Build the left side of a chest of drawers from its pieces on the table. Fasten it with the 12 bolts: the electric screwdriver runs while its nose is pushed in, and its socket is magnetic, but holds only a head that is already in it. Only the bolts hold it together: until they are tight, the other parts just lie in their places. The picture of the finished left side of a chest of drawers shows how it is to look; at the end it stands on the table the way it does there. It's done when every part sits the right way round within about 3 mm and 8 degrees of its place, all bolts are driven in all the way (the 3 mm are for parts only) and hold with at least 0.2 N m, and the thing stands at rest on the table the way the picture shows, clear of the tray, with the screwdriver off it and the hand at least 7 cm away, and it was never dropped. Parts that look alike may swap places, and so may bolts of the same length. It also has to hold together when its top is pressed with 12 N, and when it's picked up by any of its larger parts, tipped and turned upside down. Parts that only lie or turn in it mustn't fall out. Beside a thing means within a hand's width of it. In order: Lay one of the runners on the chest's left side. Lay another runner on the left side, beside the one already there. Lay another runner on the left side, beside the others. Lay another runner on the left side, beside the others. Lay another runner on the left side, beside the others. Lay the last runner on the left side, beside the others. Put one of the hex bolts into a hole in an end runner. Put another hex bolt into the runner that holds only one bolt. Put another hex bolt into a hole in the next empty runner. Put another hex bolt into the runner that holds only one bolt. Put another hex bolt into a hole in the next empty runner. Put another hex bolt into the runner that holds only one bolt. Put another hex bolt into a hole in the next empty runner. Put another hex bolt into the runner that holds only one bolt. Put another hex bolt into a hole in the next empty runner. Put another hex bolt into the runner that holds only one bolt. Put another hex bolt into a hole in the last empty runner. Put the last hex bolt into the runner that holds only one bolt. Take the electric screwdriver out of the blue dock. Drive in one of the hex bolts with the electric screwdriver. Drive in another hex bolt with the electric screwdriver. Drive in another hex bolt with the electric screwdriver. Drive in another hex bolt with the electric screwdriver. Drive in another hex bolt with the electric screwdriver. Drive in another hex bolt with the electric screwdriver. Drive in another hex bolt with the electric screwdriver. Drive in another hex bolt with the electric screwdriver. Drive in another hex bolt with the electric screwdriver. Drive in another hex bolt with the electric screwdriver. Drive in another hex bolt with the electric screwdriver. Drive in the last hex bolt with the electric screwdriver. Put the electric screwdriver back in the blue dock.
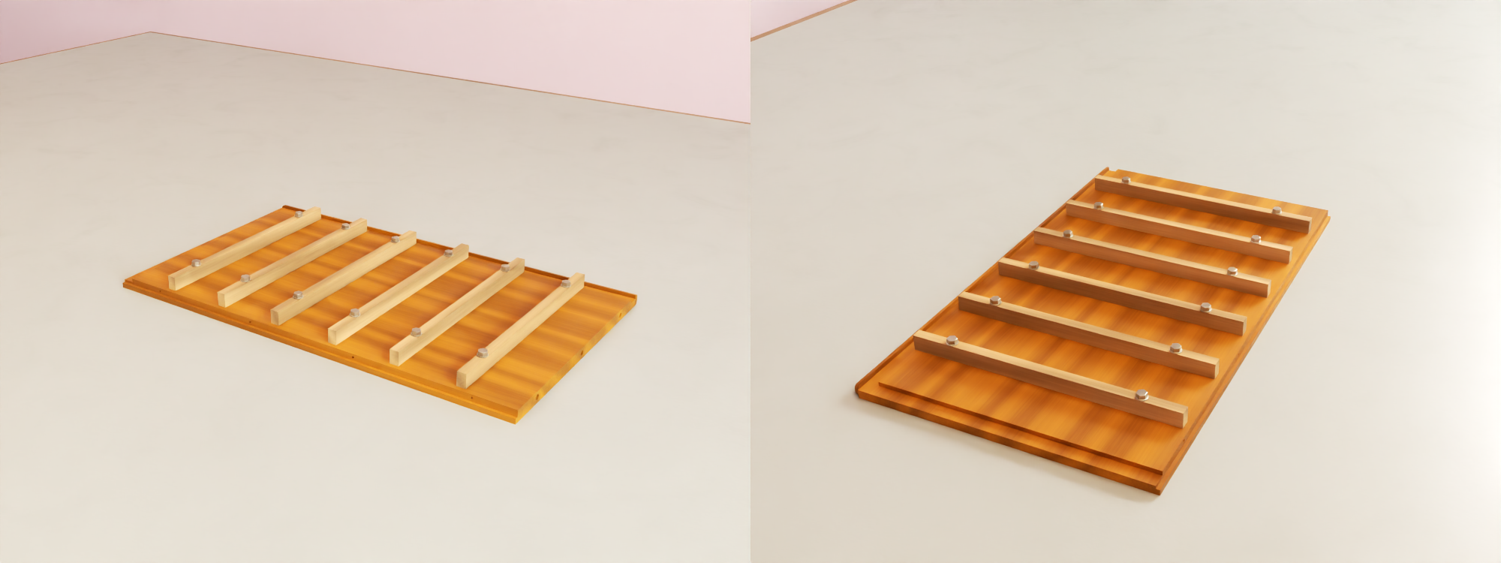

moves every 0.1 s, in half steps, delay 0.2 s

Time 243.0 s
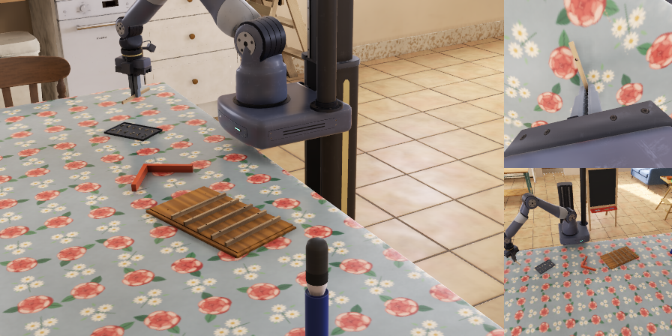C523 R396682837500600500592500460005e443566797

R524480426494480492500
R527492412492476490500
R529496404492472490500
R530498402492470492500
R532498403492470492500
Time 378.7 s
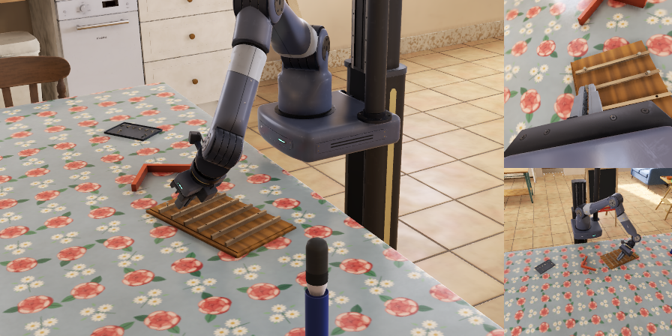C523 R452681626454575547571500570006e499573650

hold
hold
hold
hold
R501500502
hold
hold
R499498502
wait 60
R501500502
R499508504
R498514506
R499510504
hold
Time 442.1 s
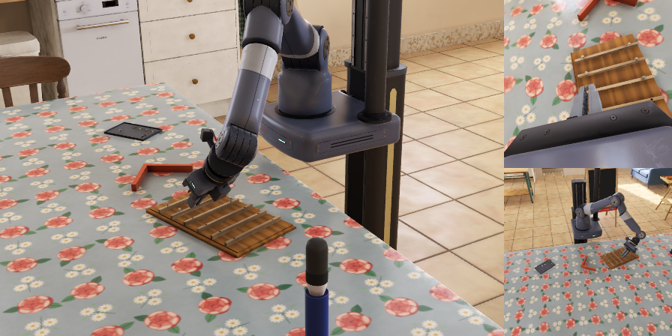C523 R460677618454575548571499570006e505574648

R499506502
hold
hold
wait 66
R501506504
R500514506
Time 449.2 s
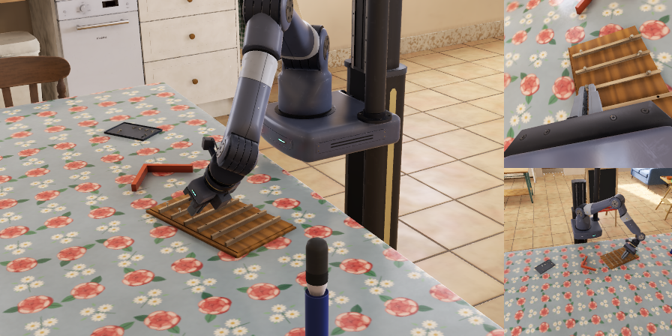C523 R460681617454575547571500570006e504576646

R500510506
hold
hold
R499500502
hold
hold
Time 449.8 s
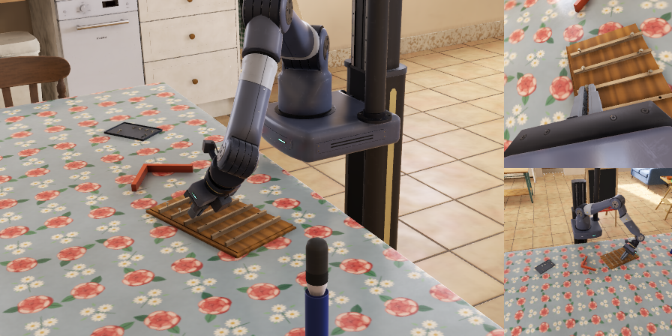C523 R460683618454575547571500570006e504577646

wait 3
R501502502
R501506502
R501508502
R500508500
R500508500
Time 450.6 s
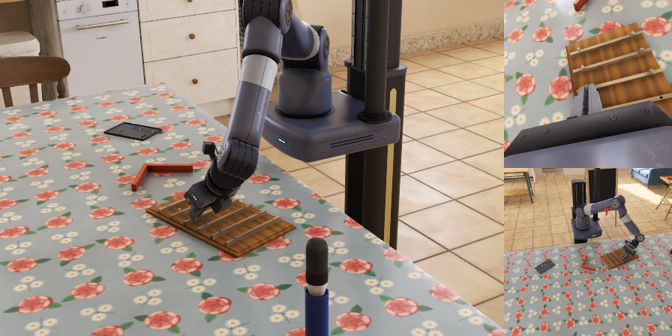C523 R460684618454575547571500570006e504578646

R499508502
hold
hold
hold
hold
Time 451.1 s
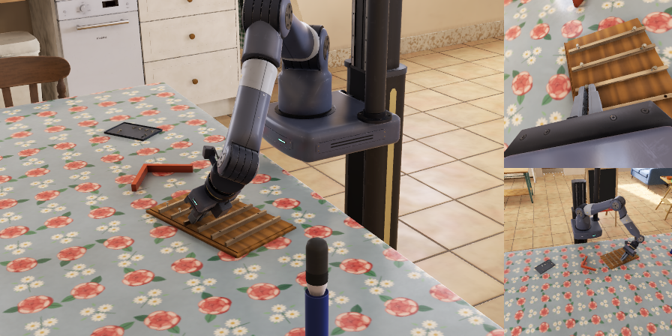C523 R460686618454575547571500570006e504580645

hold
hold
hold
hold
hold
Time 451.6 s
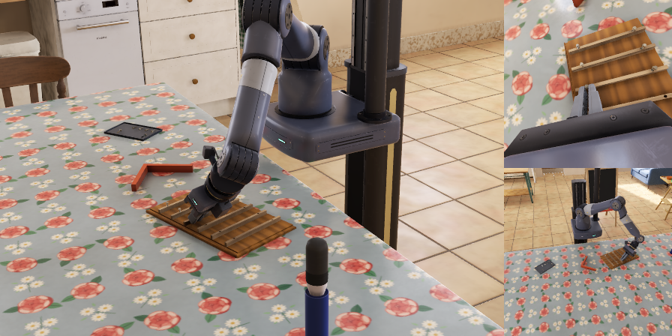C523 R460686618454575547571500570006e504579645

hold
R499498502500500500515
R499498502500500500510
hold
hold
hold
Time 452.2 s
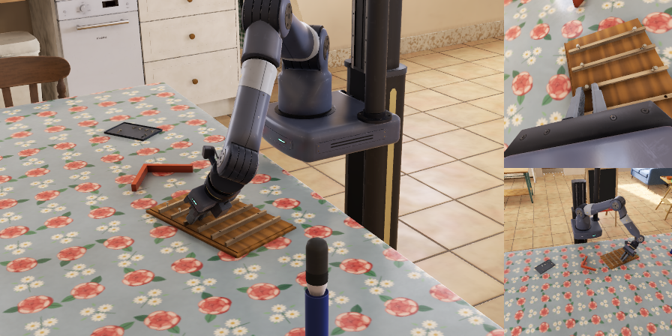C523 R460686618454575547571499570016e504580645

hold
hold
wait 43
R501496502
R501490502
R501480502
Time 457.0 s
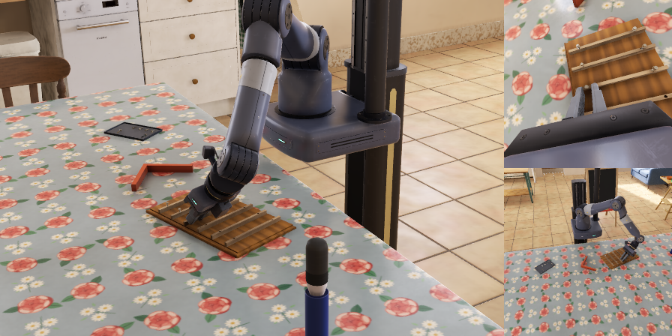C523 R460686618454575547571500570016e504580645

R500466506
R498454514503498497500
R491452527510492492500
R484460543518488486500
R478474567525484478500
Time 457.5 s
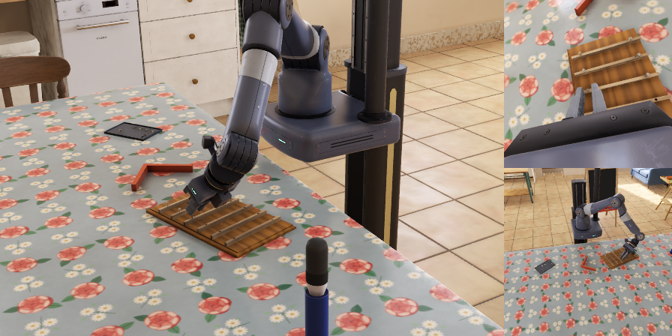C523 R460679619455575547571498571016e504574648

R472486582530480471500
R466494588531478467500
R463496592532478463500
R465496592531480463500
R465498592527480462500
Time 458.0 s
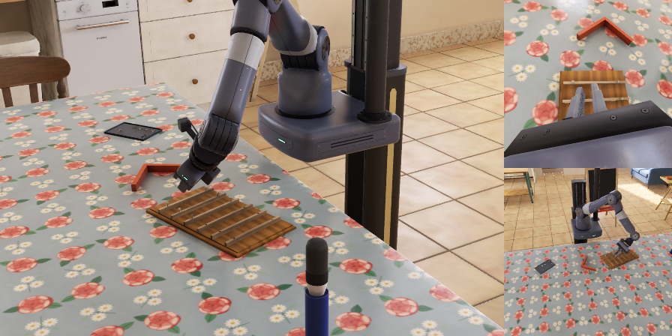C523 R453674637463572558554466577016e498567654

R466502597525482461500
R467502601523484459500
R467498601519486458500
R466496599515488458500
R466496599511488457500
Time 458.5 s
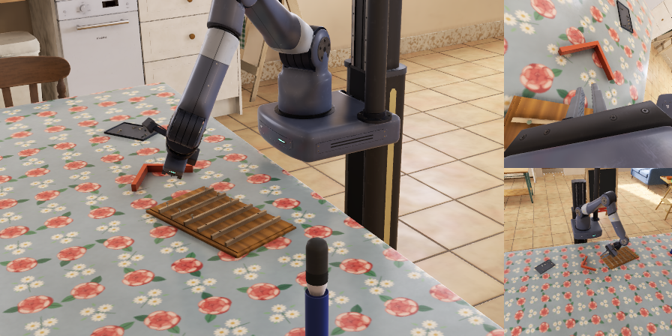C523 R444674663478568570520433571016e485565663

R466496599509488457500
R466498597507490458500
R466498597502492459500
R466498597500492461500
R464498596498492460500
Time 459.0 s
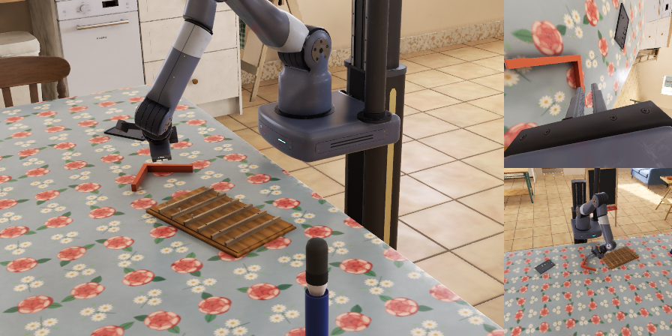C523 R435673690497566575483426565016e472564676

R467498595496492462500
R469496595493492465500
R469496595490490466500
R467498595488490468500
R465500592487490470500
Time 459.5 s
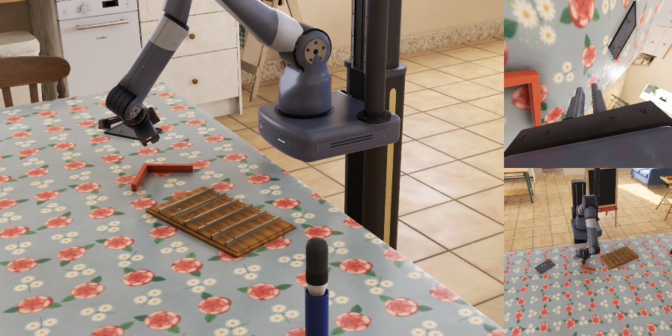C523 R426673716516566573453440565016e461565694

R463498594485488471500
R464496596484488473500
R466496597484486475500
R468496597483484477500
R470496598483484479500
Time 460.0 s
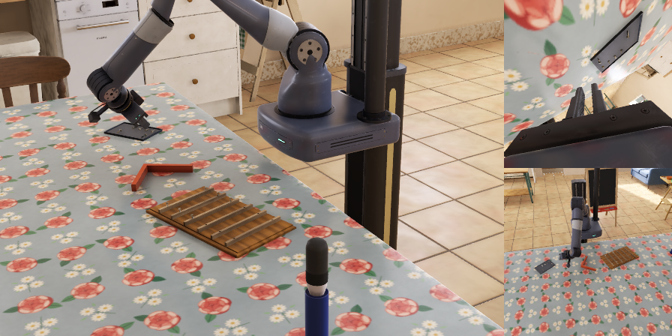C523 R416673743529569566433466566016e453567712

R469498593484482481500
R469502587486482482500
R472510575488484484500
R478518558489486489504
R486528538493490494500
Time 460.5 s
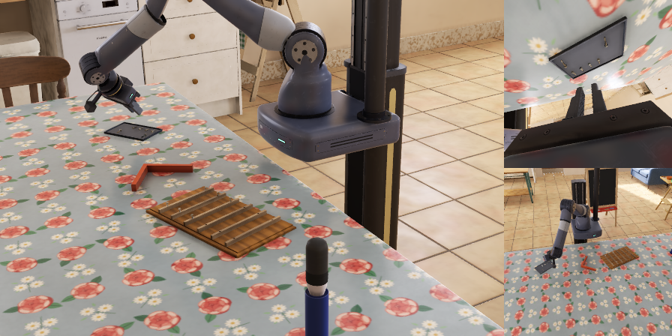C523 R408672768534573559419491558016e449572729

R492536521497494497500
R500536508498498499497
R504532501500500500500
R502524499
R501514498
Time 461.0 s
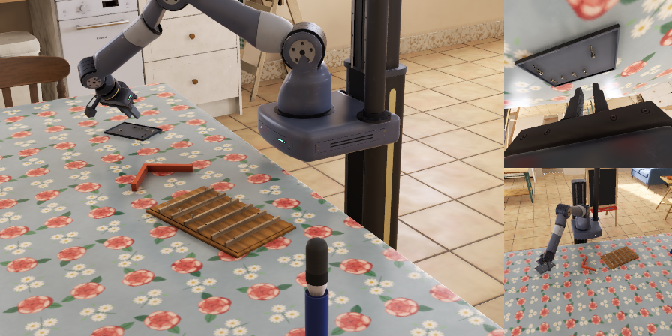C523 R404681778535574557414500552017e446580736

R500504500
hold
hold
hold
hold
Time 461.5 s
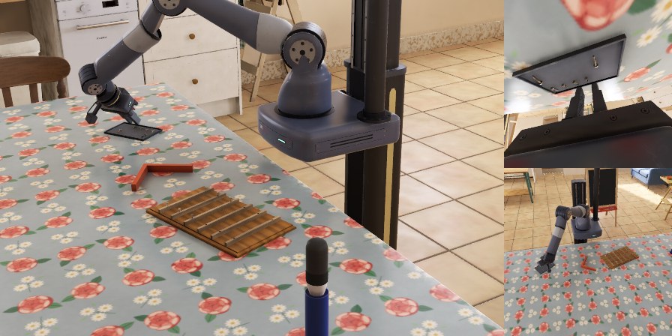C523 R404684778535574557414500552017e445583736

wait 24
R502500499500500500497
R502502501500498500500
R499506502500496500500
R498510501
R500512500499498502500
R500512500
R500508500500500500503
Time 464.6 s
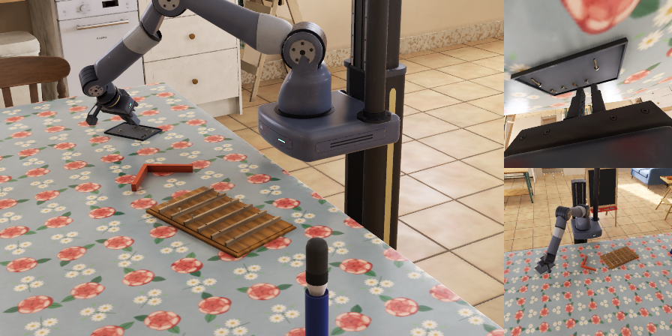C523 R404686778534574558414500550014e444584736

R502504501
R502500501500500500485
hold
hold
hold
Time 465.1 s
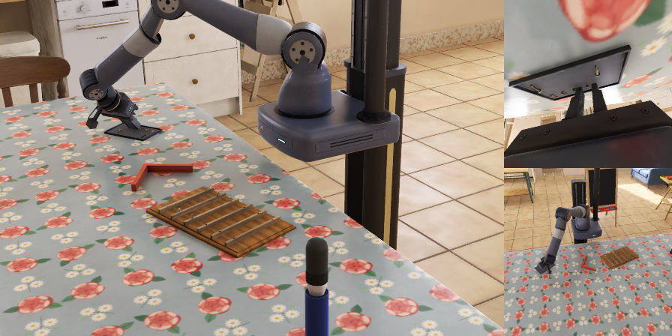C523 R403688778533574558413500550014e444586736

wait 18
R502496499
R502488501
R502476499
R506464493501502502500
R513458481505506505500
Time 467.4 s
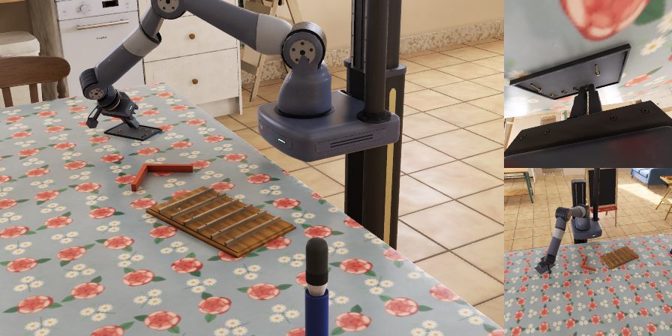C523 R403687778533574558413500550006e444585736

R524460463507510506500
R535468445510516511500
R546482427515520514500
R553490415516524517500
R556494413518524519500
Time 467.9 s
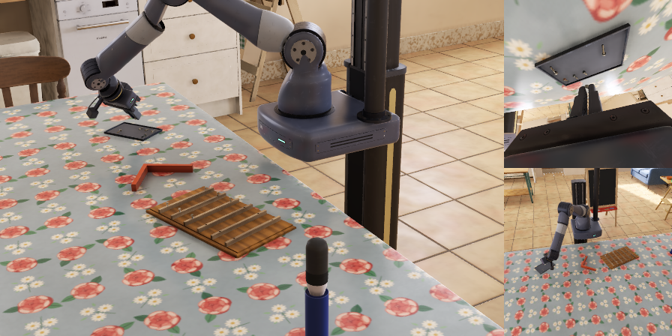C523 R408678770533573559417492556006e448575731

R556496413517522521500
R555496411519520524500
R555496411519518524500
R554498413518516525500
R552498414518514527500
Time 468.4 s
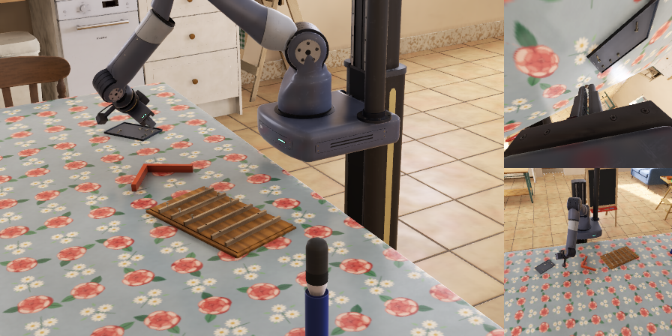C523 R422676746532569565434467568006e453568715

R553500410517512529500
R553500410515510531500
R552496414512508532500
R552494414512508534500
R552494414511506538500
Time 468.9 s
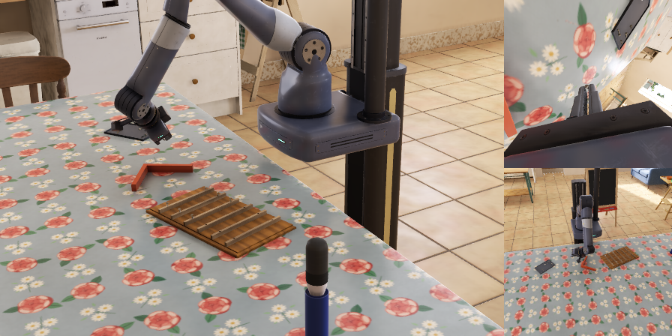C523 R437676719521564574457438566006e463564691

R552494414508506539500
R554494413504506540500
R552496414499504541500
R549496416497504543500
R549496416494506546500
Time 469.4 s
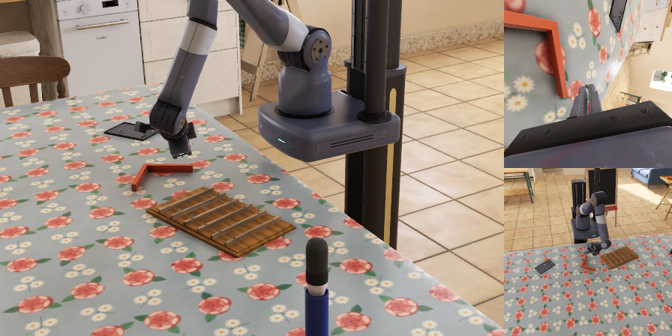C523 R450675697503562578484423562006e475562676

R551494418488506544500
R553494415484508545500
R554496413480510544500
R553496410476512543500
R555496411472514542500
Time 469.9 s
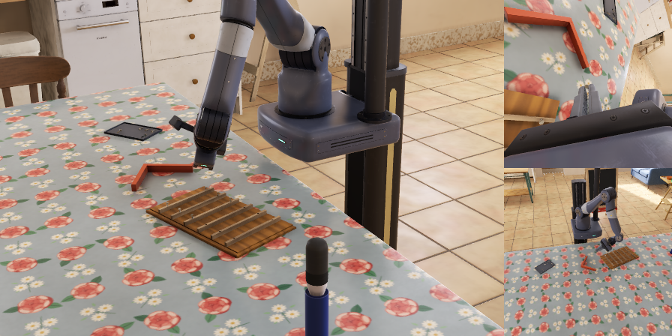C523 R464674673480564574519428567006e494560662

R556496413468516541500
R555496417467520539500
R553496417463522538500
R550500420462522533500
R544504429466520528500
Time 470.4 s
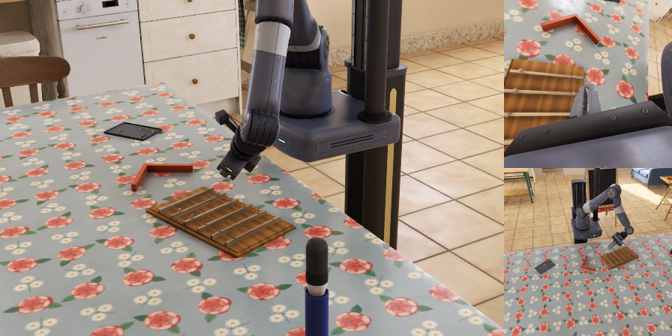C523 R478673648463570561553462576006e511560656

R534516443472518521500
R523526461480512513500
R509532482490506506500
R503532495
R500524500498500501500
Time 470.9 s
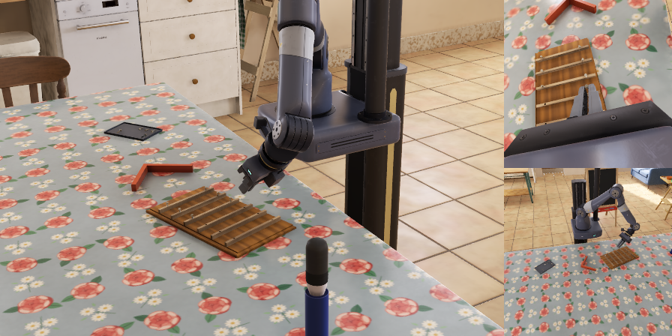C523 R489676630455575548571498570006e521563651

R499512502
hold
R499500502
hold
hold
